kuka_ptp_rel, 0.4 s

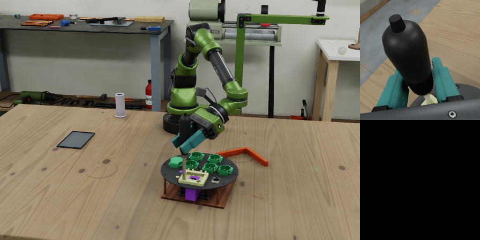R joints -19 43 11 78 -98 81 -90, 582 76 945, 55 -67 -50, -77 -64 0, 36. Camera 1726 242 1466, -92 -14 -36, -15 99 1

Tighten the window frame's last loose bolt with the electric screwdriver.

PTP_REL {A1 -5.63, A2 7.63, A3 -4.68, A4 -12.54, A5 -0.71, A6 9.30, A7 -16.64}
GRIP(0.1)
